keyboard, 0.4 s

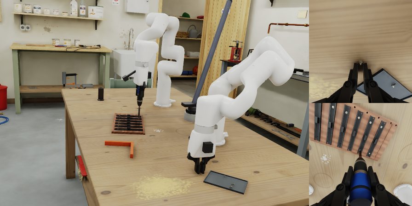R -55 386 1603, -1 100 1, -41 -1 91, 31. L 219 534 1036, 1 100 -4, 96 0 28, 12. Camera 560, 2 27 96, 100 -7 0

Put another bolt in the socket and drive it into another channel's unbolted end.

R> x31 L> x12
